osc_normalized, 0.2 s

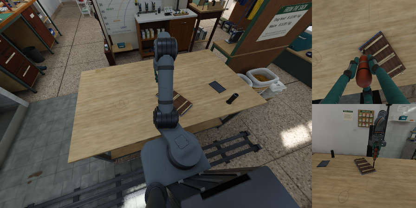R 614 -66 185, 0 0 -100, 51 -86 0, 33. Base. Camera 9 148 798, 54 -16 -83, -29 -96 0

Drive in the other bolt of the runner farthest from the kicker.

[0.000, 0.000, 0.000, 0.000, 0.000, 0.000, 1.00, 0.000, 0.000, 0.000]
